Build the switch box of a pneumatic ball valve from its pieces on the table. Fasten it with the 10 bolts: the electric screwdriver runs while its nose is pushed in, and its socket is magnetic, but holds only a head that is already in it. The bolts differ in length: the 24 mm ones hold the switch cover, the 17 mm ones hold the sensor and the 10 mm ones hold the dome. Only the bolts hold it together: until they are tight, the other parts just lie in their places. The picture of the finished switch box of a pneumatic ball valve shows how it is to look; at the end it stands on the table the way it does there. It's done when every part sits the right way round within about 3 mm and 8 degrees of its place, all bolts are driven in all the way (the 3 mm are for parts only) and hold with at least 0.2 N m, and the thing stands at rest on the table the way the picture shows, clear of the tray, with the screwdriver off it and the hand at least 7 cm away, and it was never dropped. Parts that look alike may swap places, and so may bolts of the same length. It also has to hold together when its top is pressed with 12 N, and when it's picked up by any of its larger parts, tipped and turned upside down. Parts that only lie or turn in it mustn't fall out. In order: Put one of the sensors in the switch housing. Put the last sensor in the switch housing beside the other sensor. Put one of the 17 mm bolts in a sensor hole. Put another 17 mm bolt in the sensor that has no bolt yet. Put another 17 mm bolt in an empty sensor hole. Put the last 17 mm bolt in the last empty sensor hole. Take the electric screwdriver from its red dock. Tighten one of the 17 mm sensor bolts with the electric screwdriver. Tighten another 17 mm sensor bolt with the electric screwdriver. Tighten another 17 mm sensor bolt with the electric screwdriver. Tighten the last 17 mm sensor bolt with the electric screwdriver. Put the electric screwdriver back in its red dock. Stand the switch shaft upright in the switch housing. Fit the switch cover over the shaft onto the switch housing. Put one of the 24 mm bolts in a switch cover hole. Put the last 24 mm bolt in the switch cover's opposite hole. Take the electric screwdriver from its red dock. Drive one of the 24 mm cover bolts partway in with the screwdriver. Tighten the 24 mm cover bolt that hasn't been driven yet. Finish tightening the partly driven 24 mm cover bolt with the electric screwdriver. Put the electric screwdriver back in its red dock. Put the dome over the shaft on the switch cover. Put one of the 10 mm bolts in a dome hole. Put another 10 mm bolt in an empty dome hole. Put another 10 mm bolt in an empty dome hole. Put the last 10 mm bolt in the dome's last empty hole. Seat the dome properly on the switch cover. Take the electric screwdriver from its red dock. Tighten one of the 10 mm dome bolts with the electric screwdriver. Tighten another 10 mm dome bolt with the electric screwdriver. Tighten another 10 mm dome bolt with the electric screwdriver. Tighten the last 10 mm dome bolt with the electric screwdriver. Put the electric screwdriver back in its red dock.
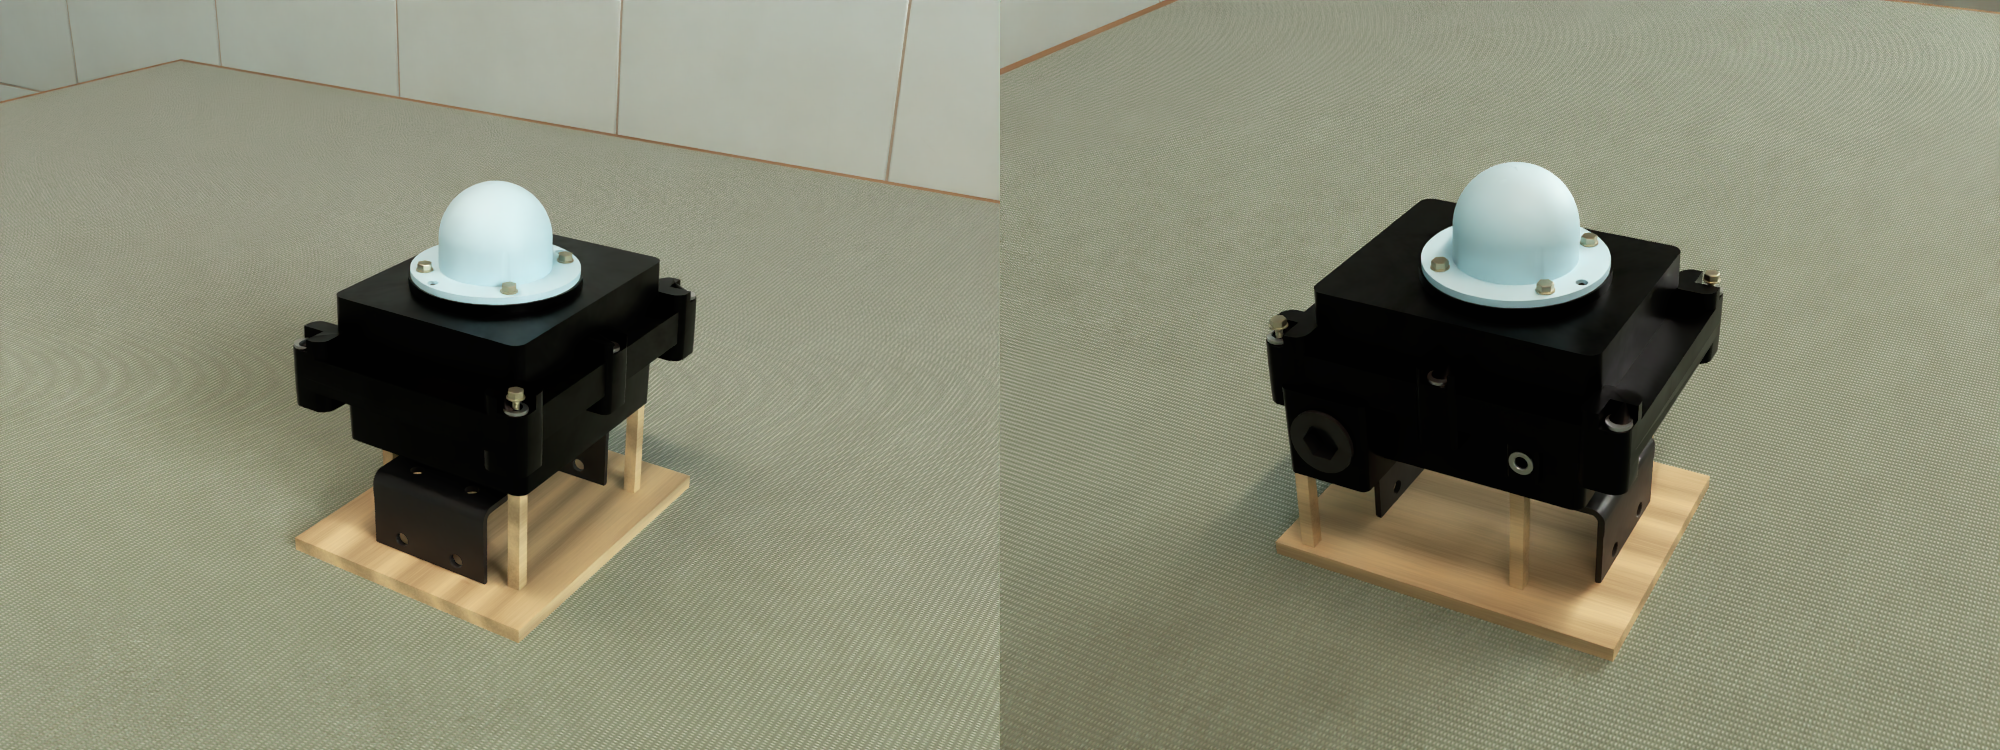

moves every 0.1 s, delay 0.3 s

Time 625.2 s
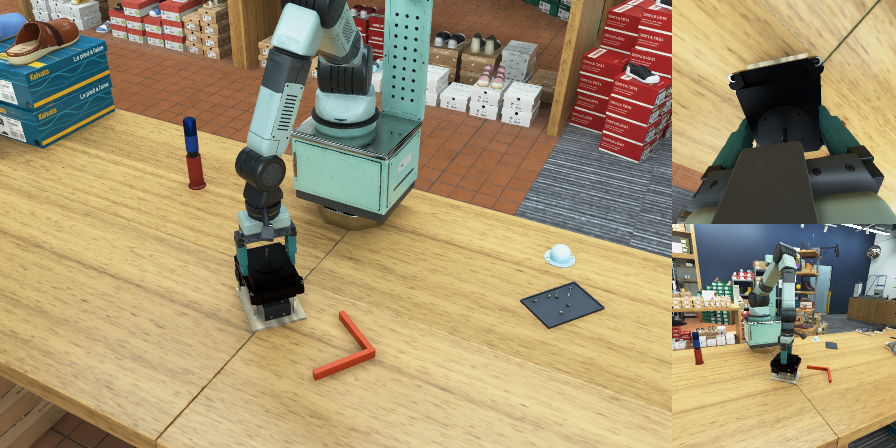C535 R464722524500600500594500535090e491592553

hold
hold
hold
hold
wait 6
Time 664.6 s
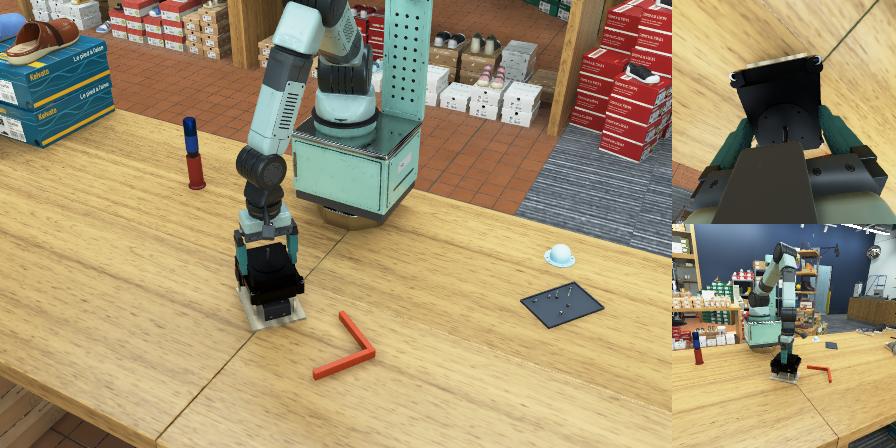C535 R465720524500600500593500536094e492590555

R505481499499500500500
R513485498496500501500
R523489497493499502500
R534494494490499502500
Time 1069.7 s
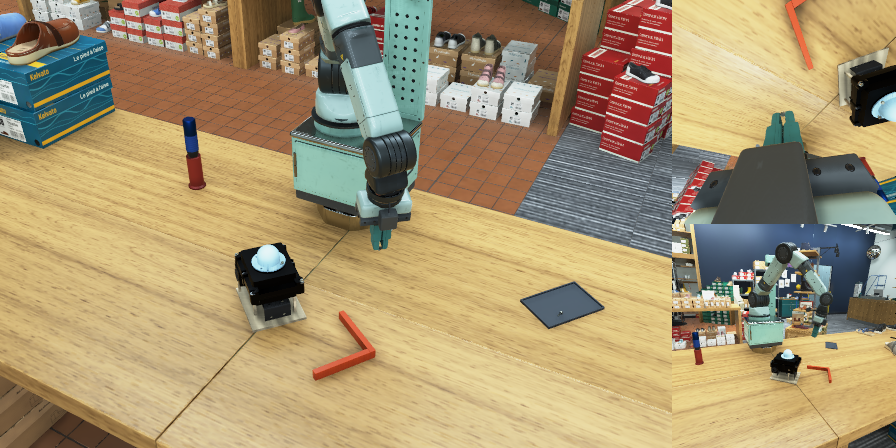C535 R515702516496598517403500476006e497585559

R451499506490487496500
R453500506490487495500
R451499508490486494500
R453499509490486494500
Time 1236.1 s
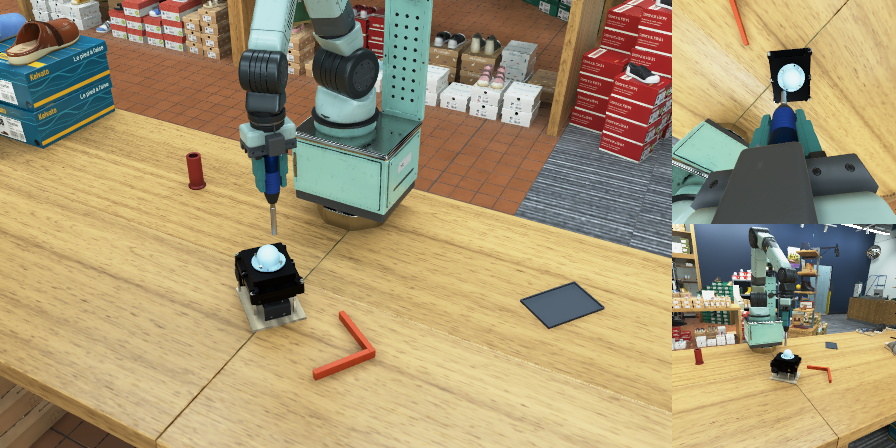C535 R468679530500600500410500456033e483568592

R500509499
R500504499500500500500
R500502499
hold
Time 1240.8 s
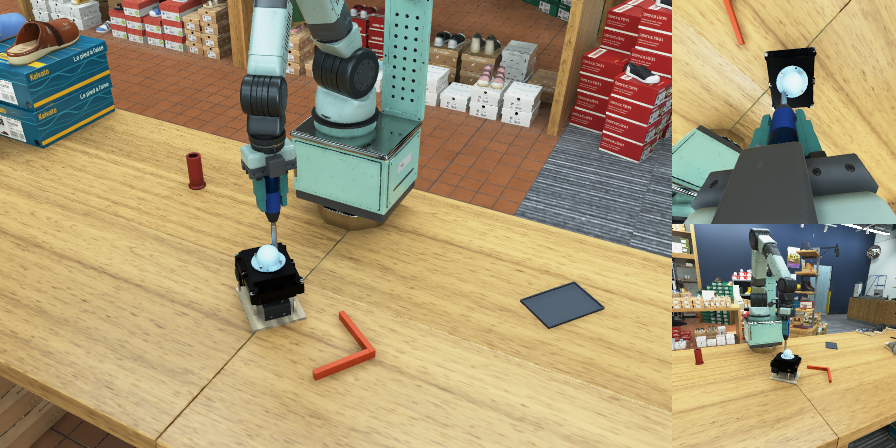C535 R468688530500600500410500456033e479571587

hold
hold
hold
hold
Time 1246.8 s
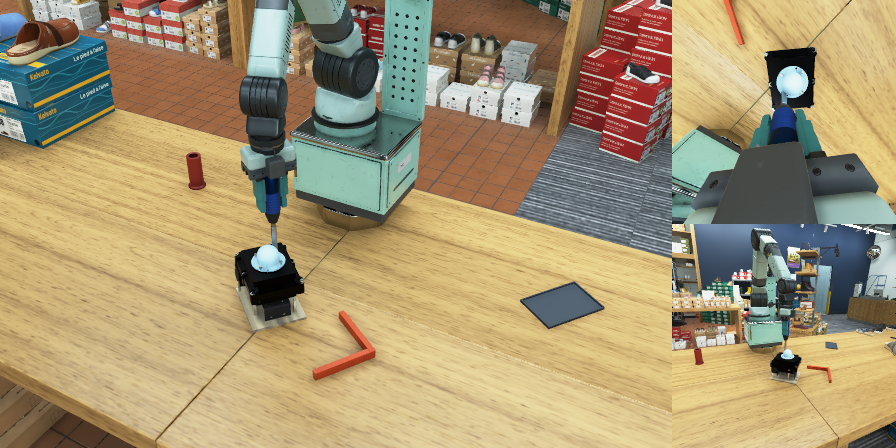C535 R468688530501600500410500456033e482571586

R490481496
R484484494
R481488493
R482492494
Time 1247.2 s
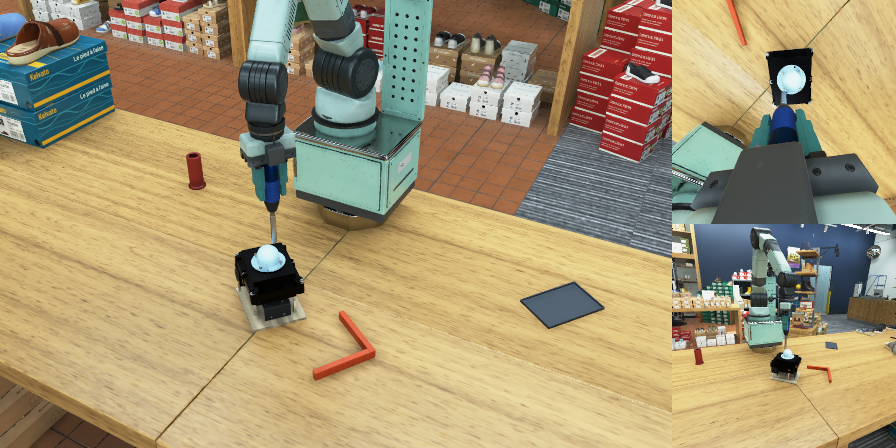C535 R467680529500600500410500456033e483569590

R487495495
R493497497
R497499499
hold
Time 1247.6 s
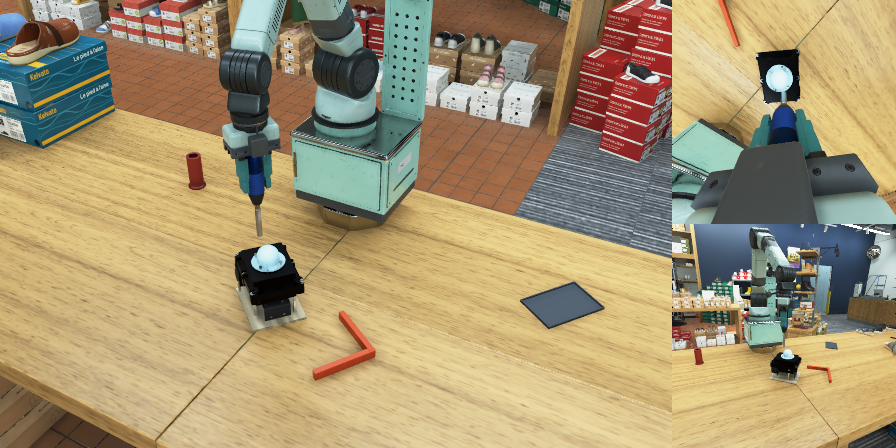C535 R460676527500600500410500456033e482569590

hold
hold
hold
hold
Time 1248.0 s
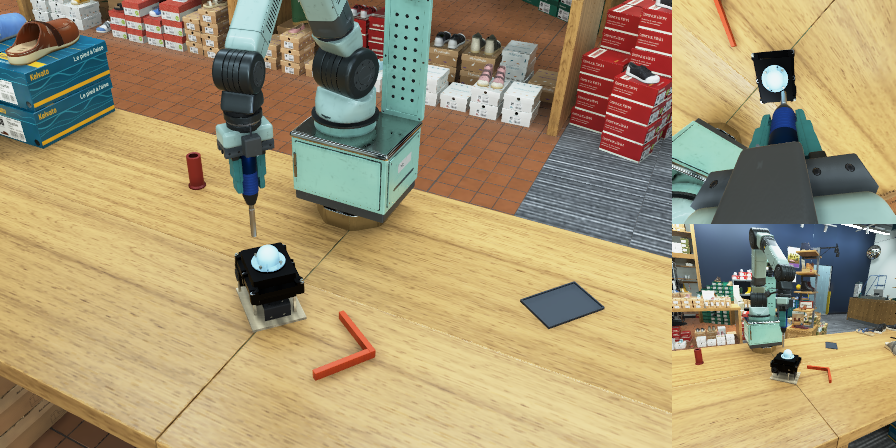C535 R458675526500600500410500456033e481570589

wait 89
R500502500
R500508500
R500516501
R500522501
R500522501
R500516501
R500509501
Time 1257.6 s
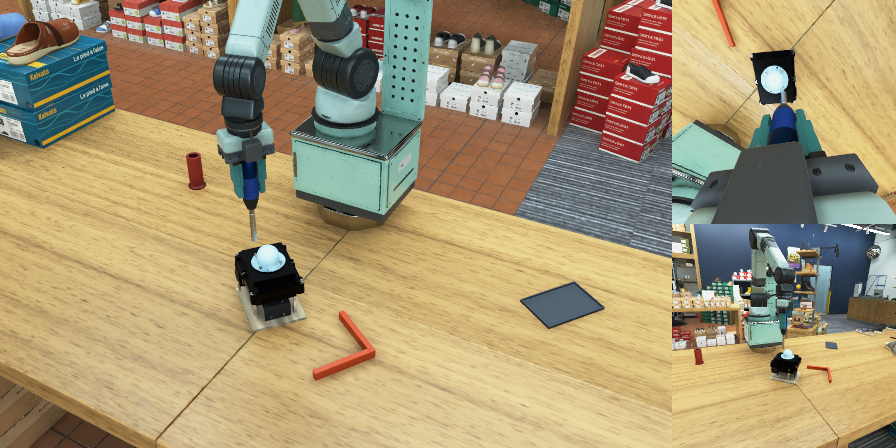C535 R458680526500600500410500456033e479572587

R500505501
hold
R501500500
R501501500
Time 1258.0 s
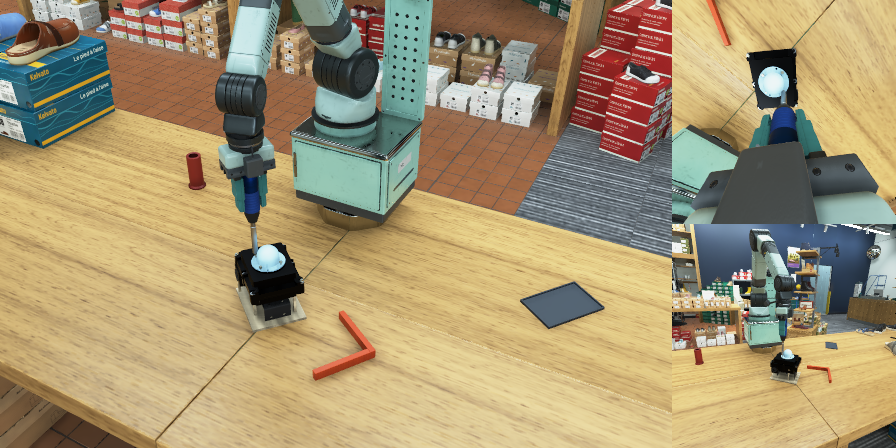C535 R458687527500600500410500456033e477573584

hold
hold
hold
hold
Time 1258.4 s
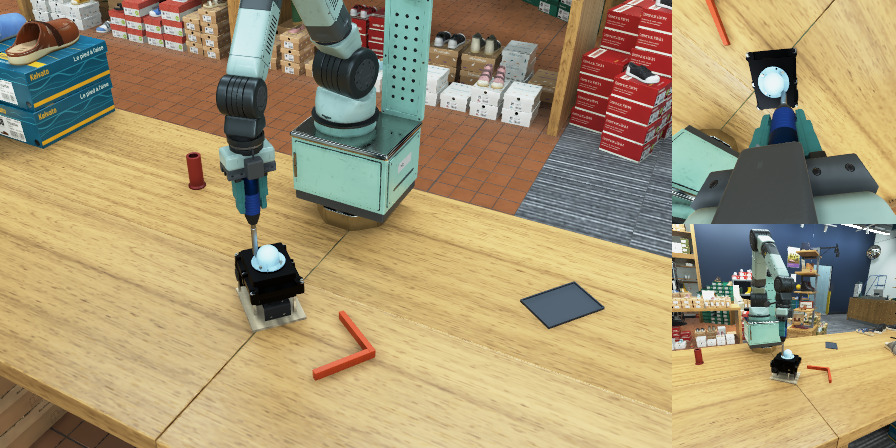C535 R458687527500600500410500456033e477573584

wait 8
R500500499
hold
R501500499
R501501500
hold
hold
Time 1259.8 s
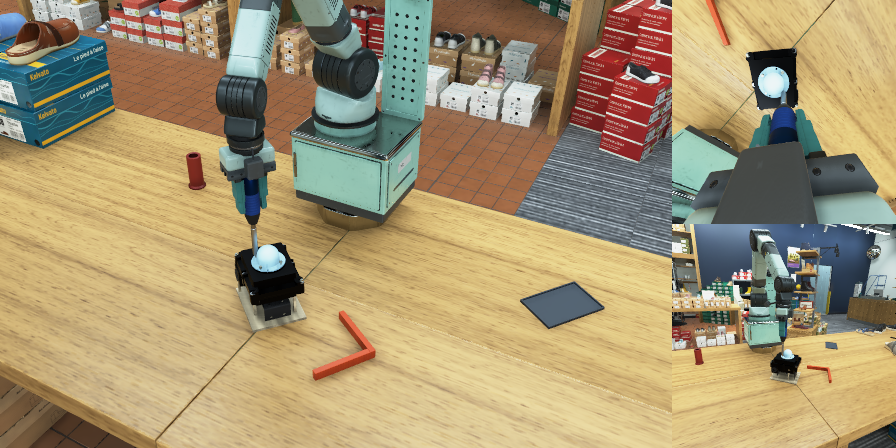C535 R458687527500600500410500456033e477573584

hold
R501502500
hold
R500501500500500499500
R500501500
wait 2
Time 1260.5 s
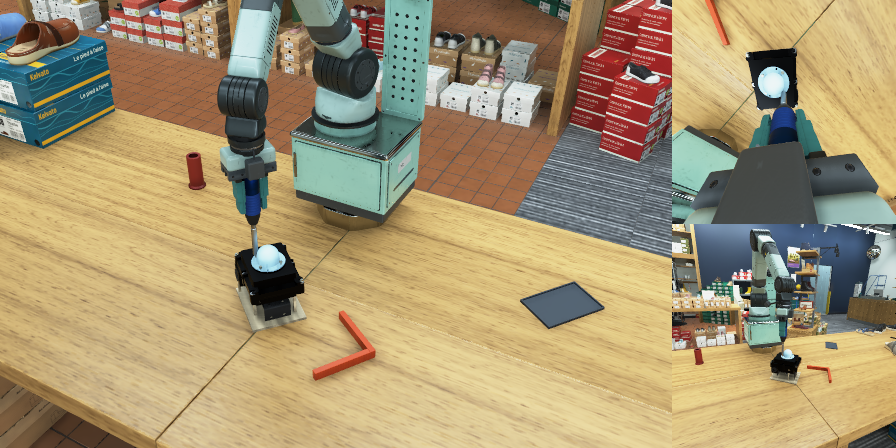C535 R458687527499600500410499456033e477573584

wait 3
R501502500
R501503500
hold
hold
R500503500
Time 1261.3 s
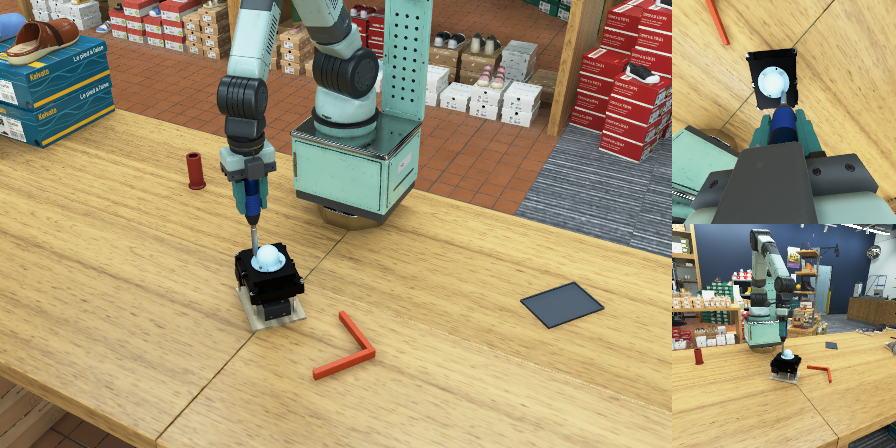C535 R458687527499600500410500456033e477573583

hold
hold
hold
R500502501
R500503501
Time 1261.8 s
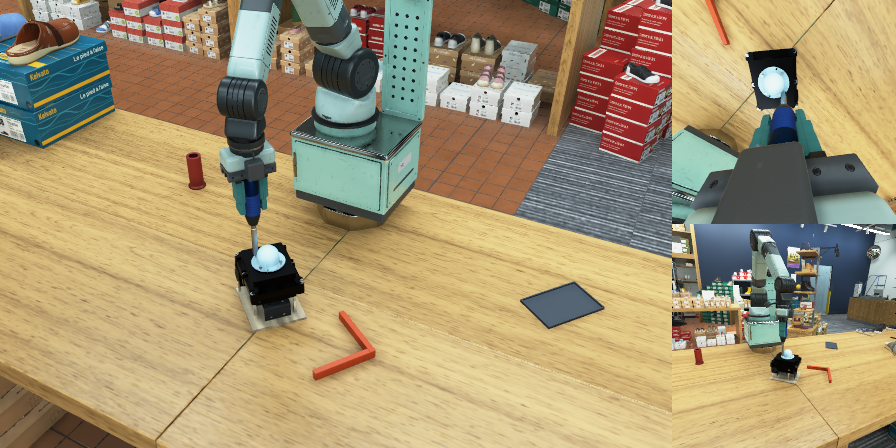C535 R458688526500600500410500456033e477574583

hold
hold
R500503501
hold
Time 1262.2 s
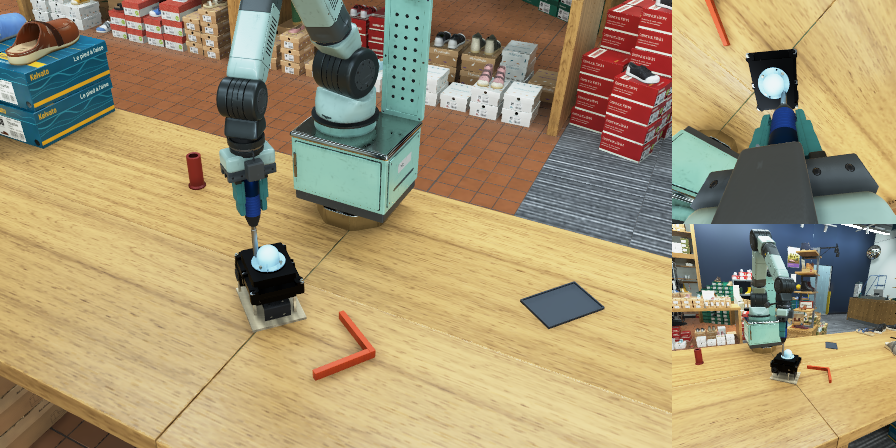C535 R458688526500600500410500456033e477574583

hold
hold
hold
R500503501
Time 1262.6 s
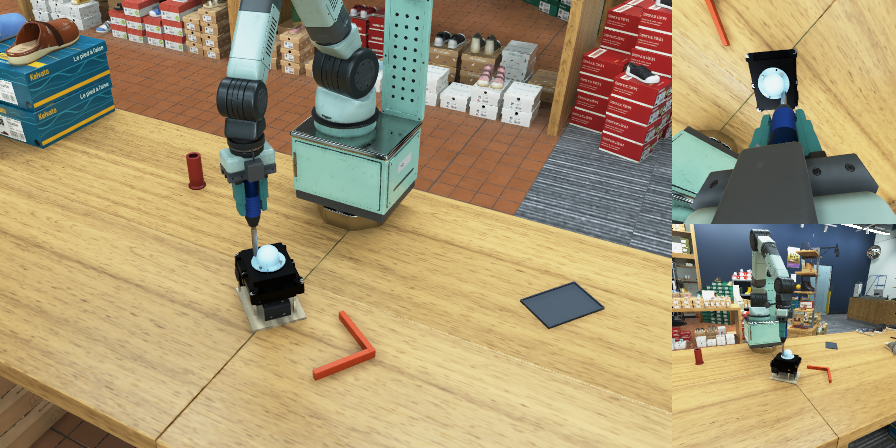C535 R458688526500600499410500456033e477574583

hold
hold
hold
hold
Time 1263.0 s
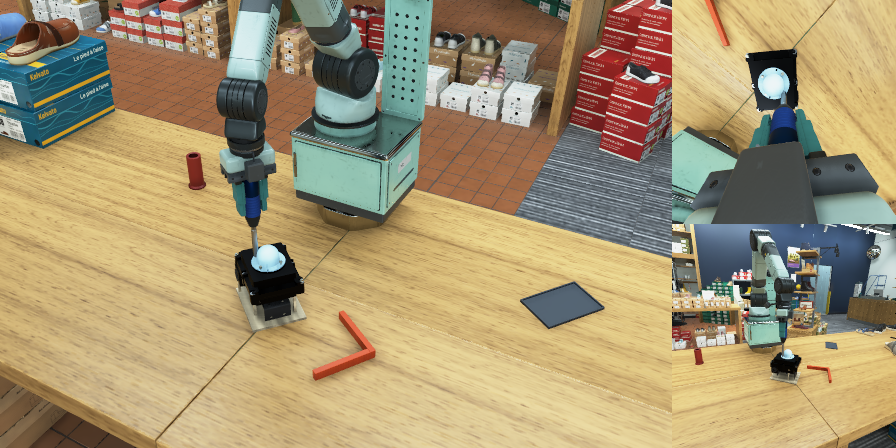C535 R458688526500600499410500456033e477574583

hold
hold
hold
hold
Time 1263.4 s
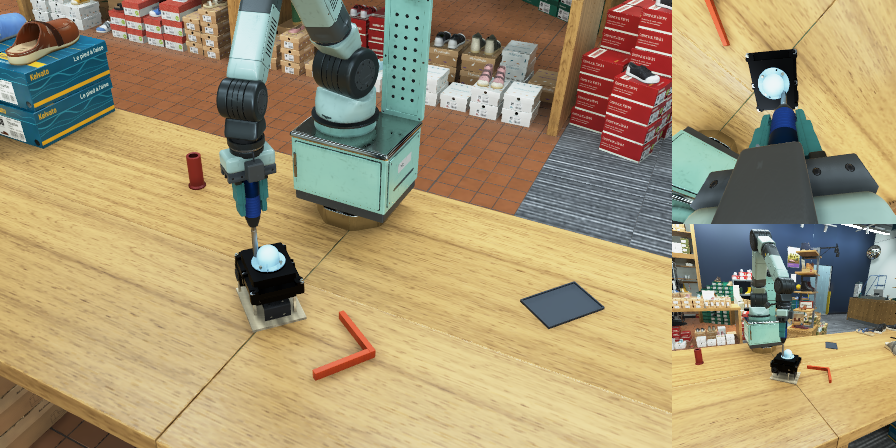C535 R458688526500600499410500456033e477574583

hold
hold
R500503501
hold
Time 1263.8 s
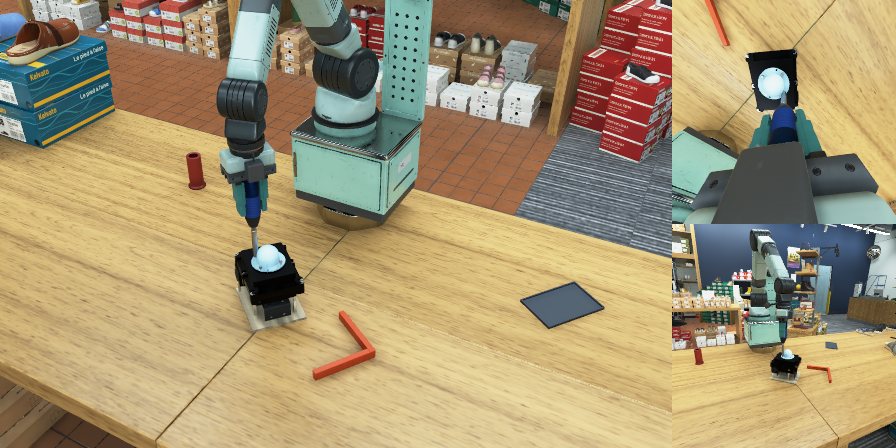C535 R458688526500600499410500456033e477574583

hold
R500503501
hold
hold
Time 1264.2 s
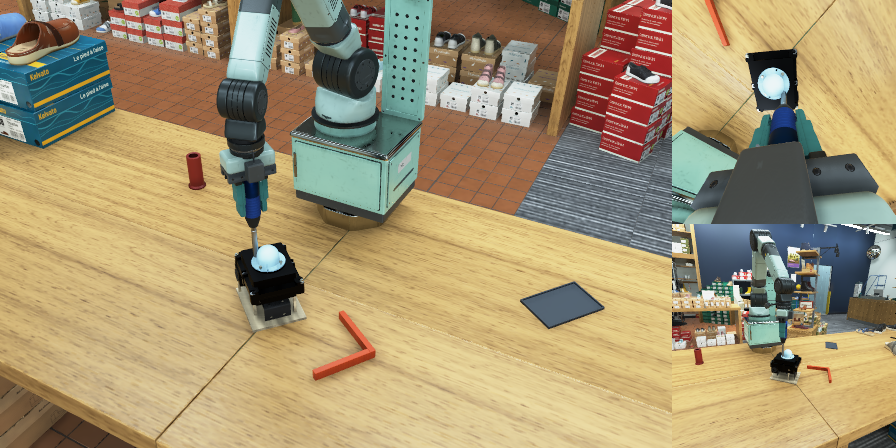C535 R458689526500600499410500456033e476574583

hold
R500503501
hold
hold
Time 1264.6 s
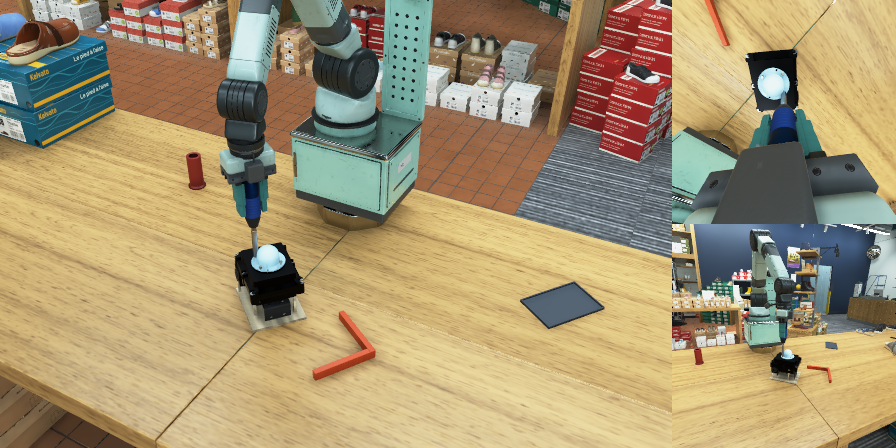C535 R458689526500600499410500456033e476574583

R500503501
hold
hold
R500503501
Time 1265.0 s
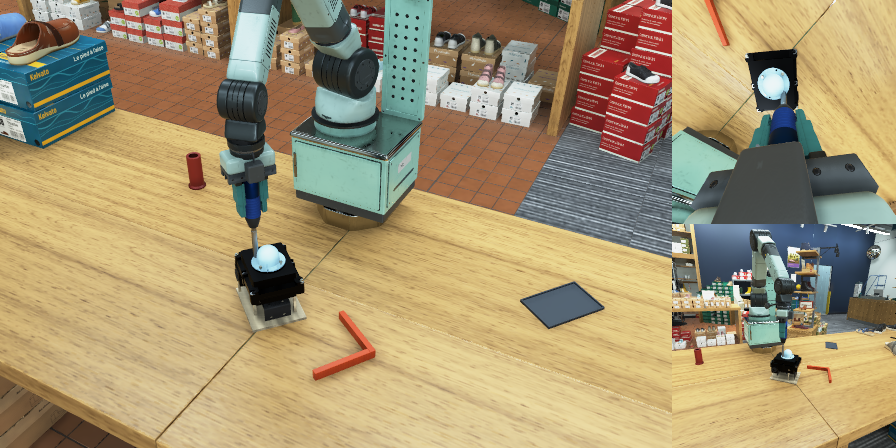C535 R458689526500600499410500456033e476574583

hold
hold
R501503501
hold
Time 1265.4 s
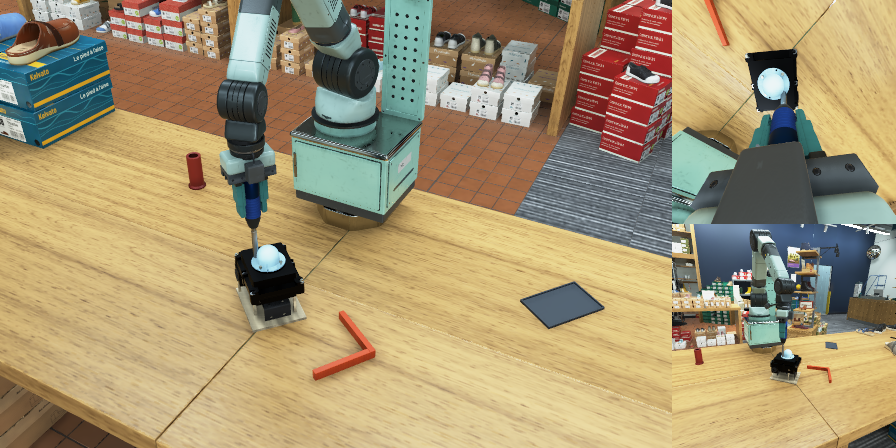C535 R458689526500600500410500456033e476574583

R500503501
R500503501
hold
hold
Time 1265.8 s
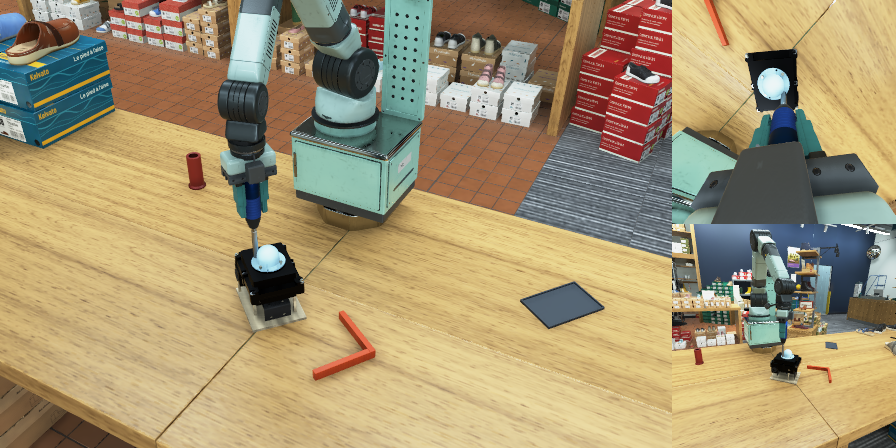C535 R458689526500600500410499456033e476574583

Re502501496
hold
hold
hold
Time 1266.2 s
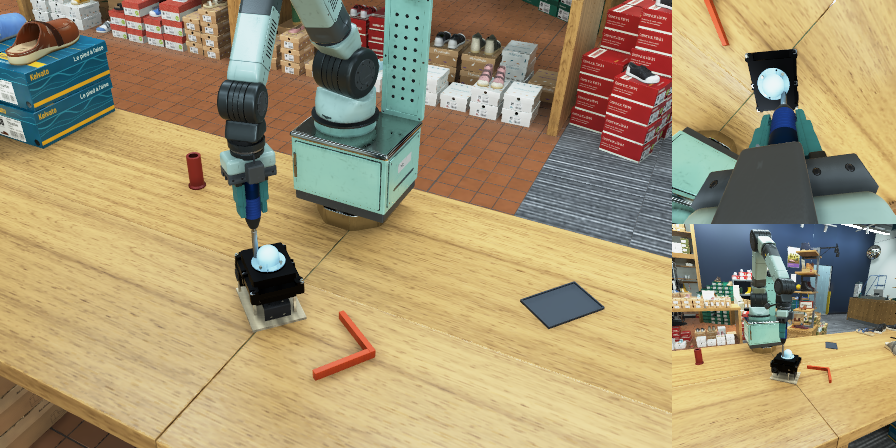C535 R458689526500600500410500456033e477574582

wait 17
R500501501
R500498501
R500494501
R500489501
R500482500
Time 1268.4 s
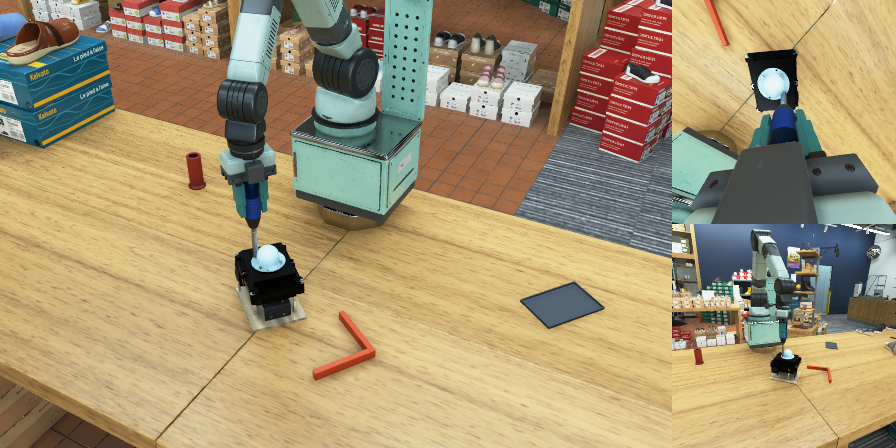C535 R458689526500600500410500456033e477574583

R500480499
R502481495
R504481490
R506484485
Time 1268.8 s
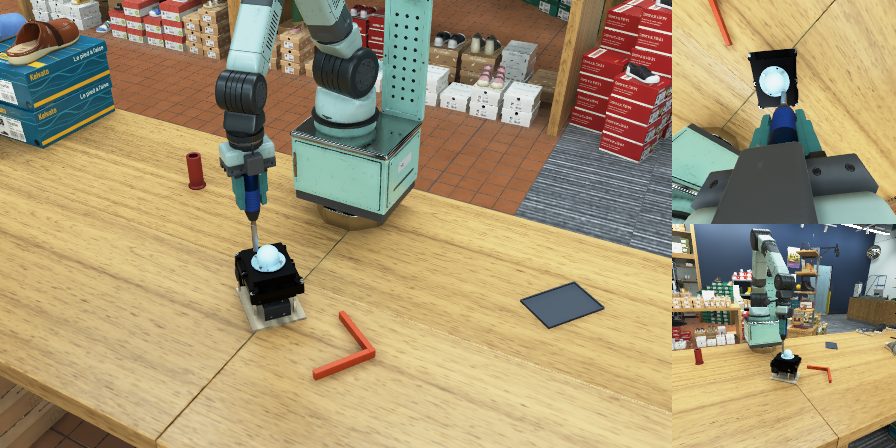C535 R459683527500600500410500456033e479572585

R507488482
R507492483
R505496487
R503498493
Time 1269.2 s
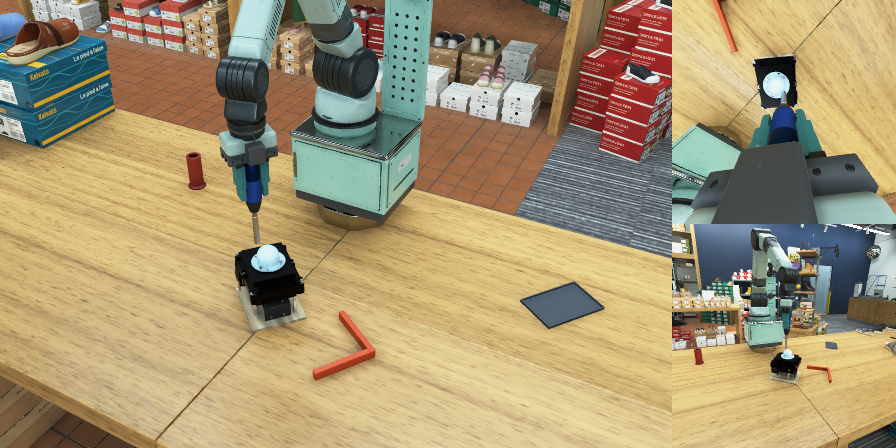C535 R461677522500600500410500456033e481571586

hold
hold
R500499500
hold
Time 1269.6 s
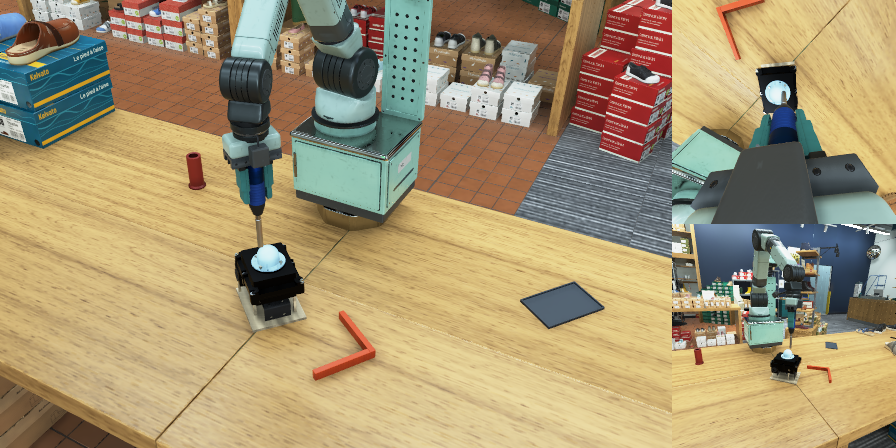C535 R462675517500600500410500456033e481572583

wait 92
R500502499
R500508498
R499515497
R498521497
R498523498
R499517499
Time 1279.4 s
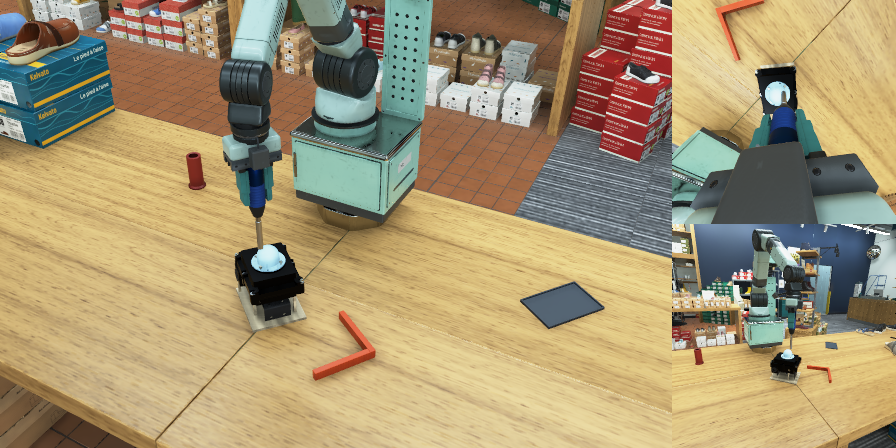C535 R462677517500600500410500456033e481573582

R500509500
R500504500
R499502500
R499501500
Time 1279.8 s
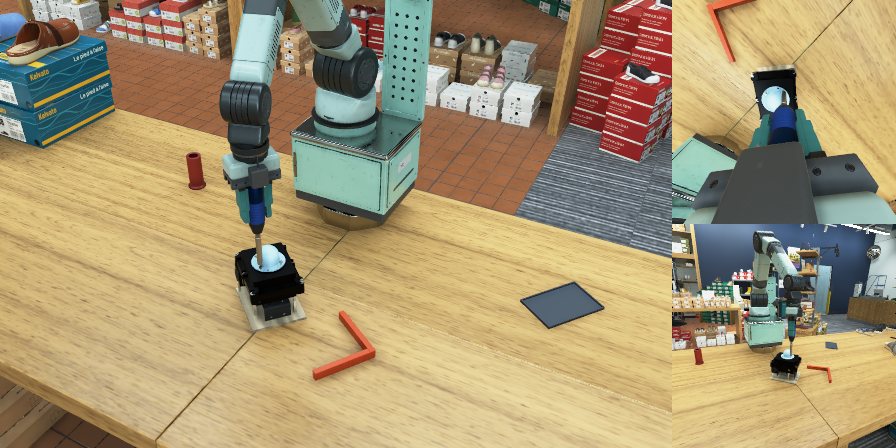C535 R462686516500600500410500456033e478576577

hold
hold
hold
hold
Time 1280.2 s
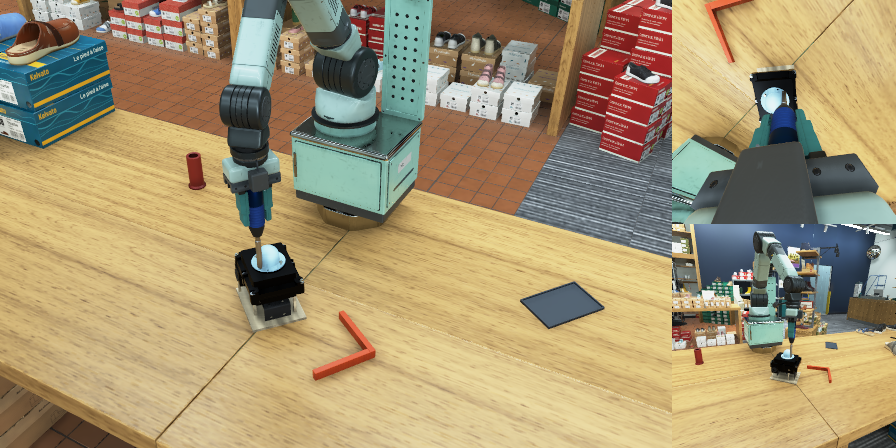C535 R461687516501600500410501456033e477577577

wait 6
R501501500
hold
R502501500
hold
hold
hold
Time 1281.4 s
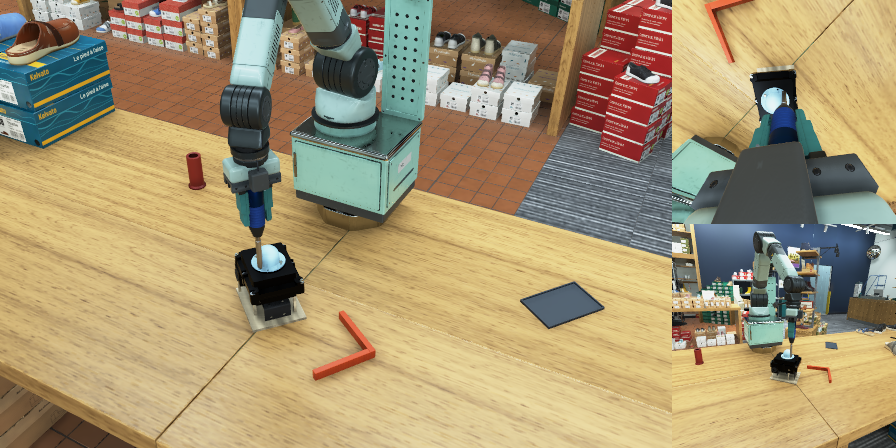C535 R462687516500600500410500456033e478577577

R499501501
hold
hold
R500501500
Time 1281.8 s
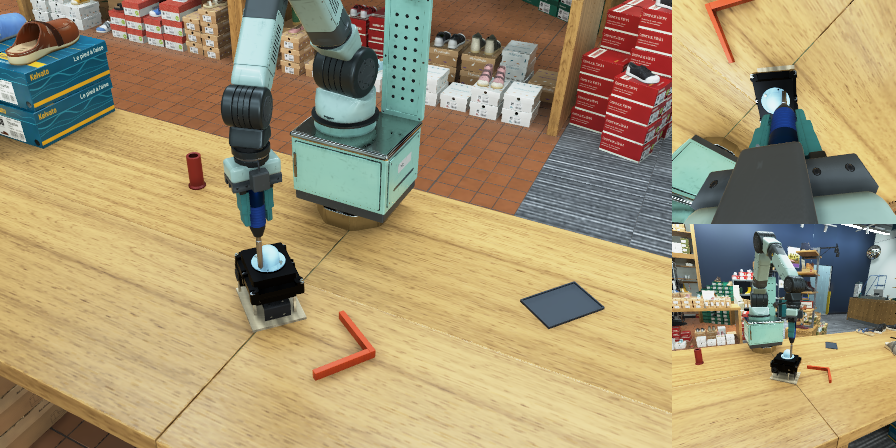C535 R462687516500600500410500456033e478577577

R501501500
hold
hold
hold
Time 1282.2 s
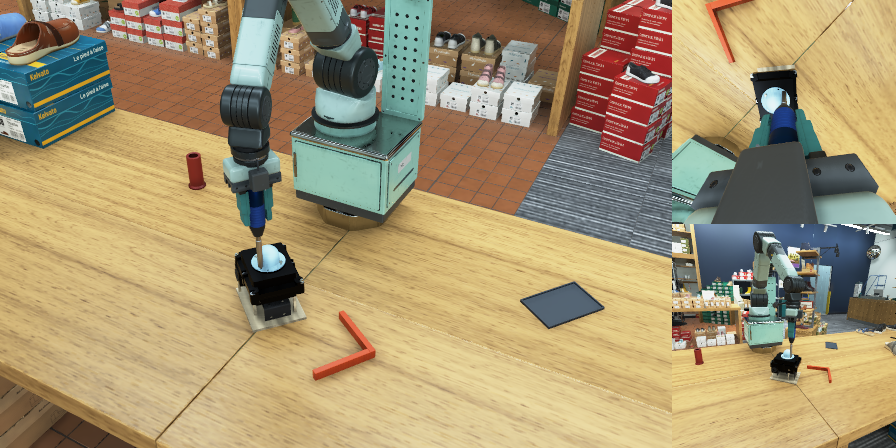C535 R462687516500600500410500456033e478577577

R499501500
hold
hold
R500501500
hold
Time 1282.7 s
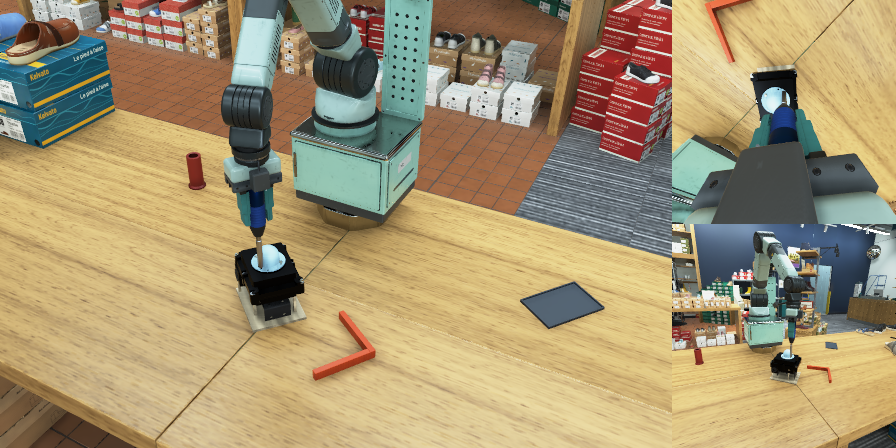C535 R462687516500600500410500456033e478577577

hold
hold
hold
hold
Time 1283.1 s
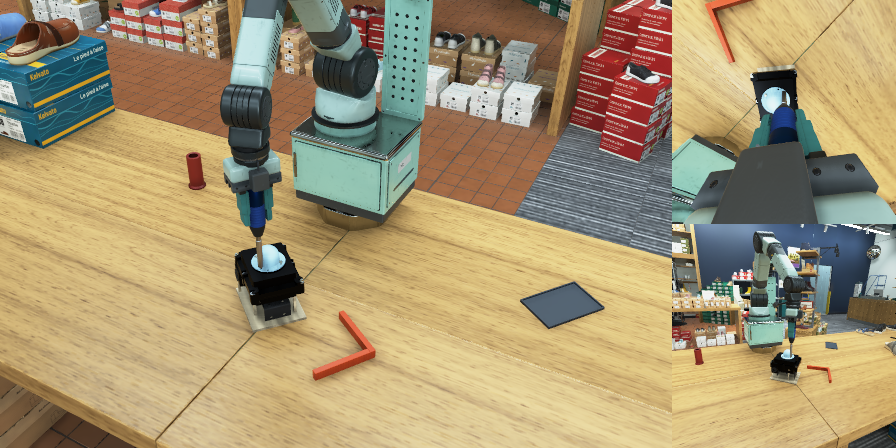C535 R462687516500600500410500456033e478577577

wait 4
R501500501
R501500502
hold
R500500501
R500502501
R500503500
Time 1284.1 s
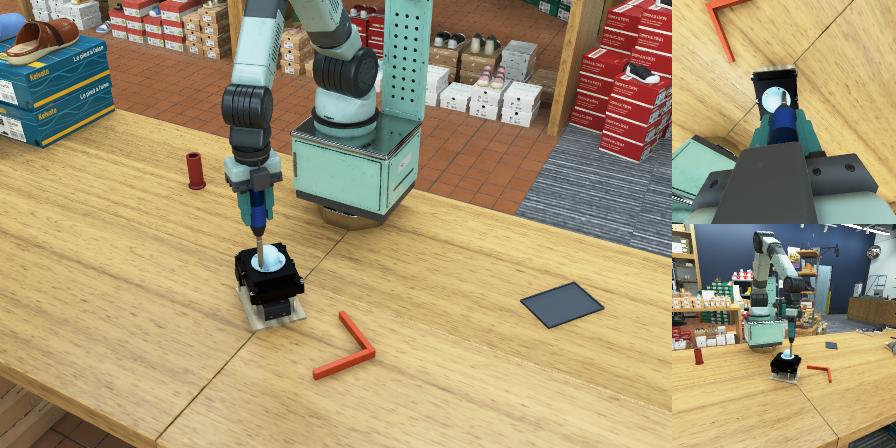C535 R462687516500600500410500456033e478576577

hold
hold
hold
hold
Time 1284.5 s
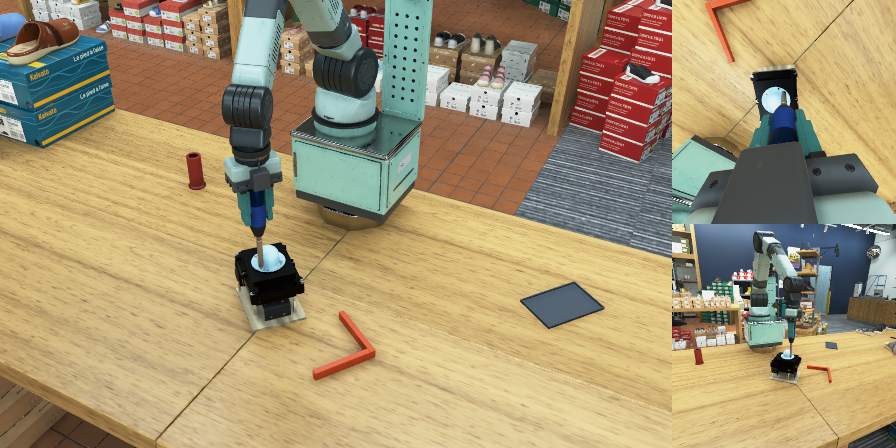C535 R462687516500600500410500456033e478576577

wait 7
R500503500
hold
hold
R500503501
hold
R500503500
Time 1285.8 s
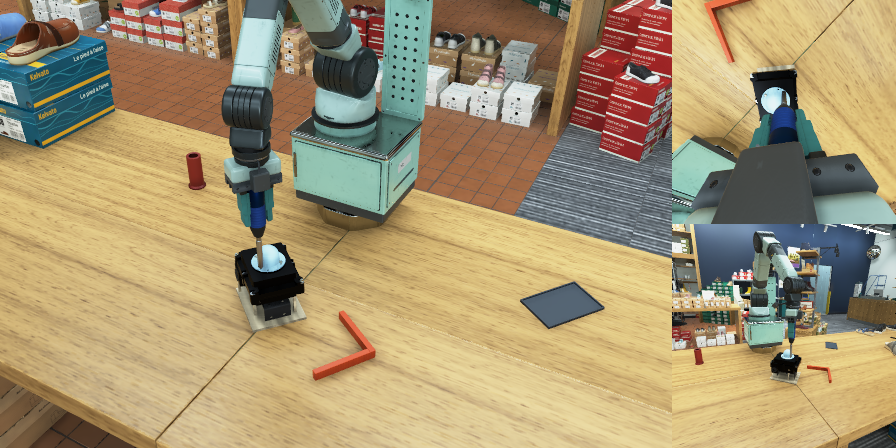C535 R462688516500600500410500456033e478577577

hold
hold
R500503500
hold
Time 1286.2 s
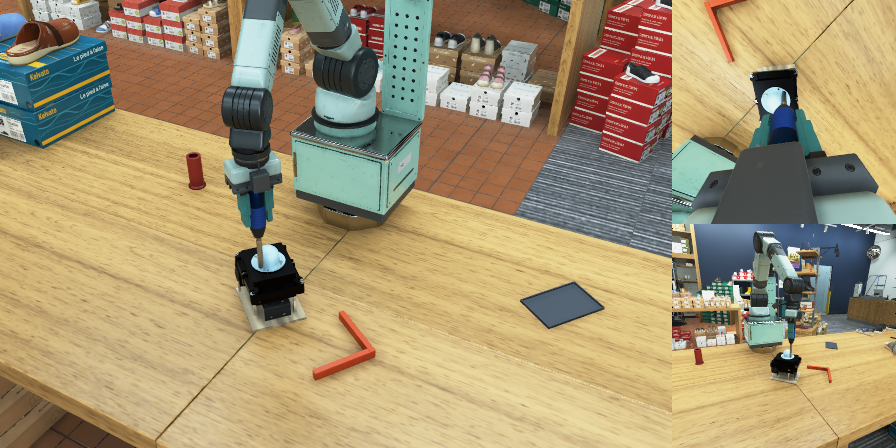C535 R462688516500600500410500456033e478577577

hold
hold
hold
R501503500
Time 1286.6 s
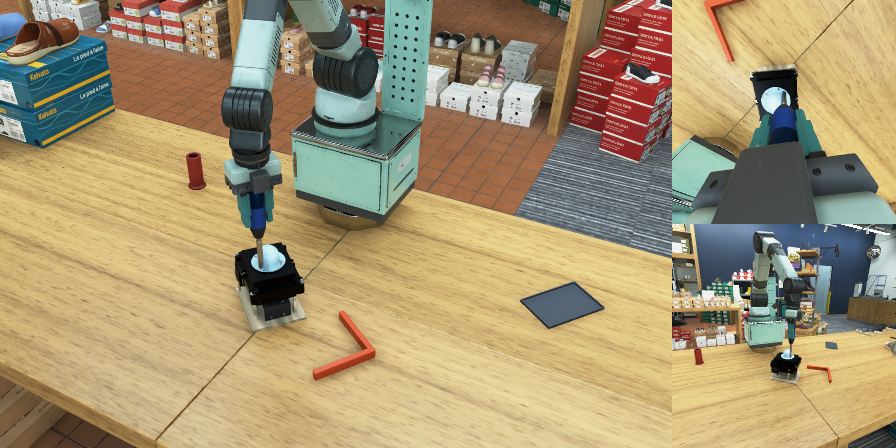C535 R462688516500600500410500456033e477577577

hold
hold
R500503500
hold
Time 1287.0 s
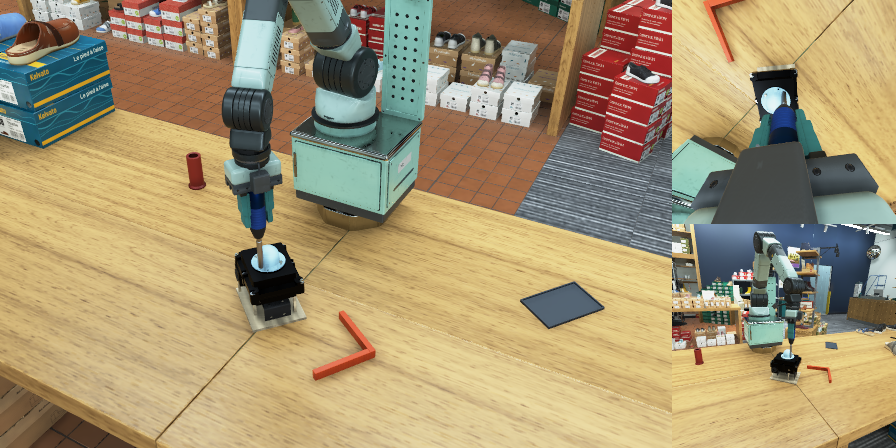C535 R462688517500600500410500456033e478577577

hold
hold
hold
hold
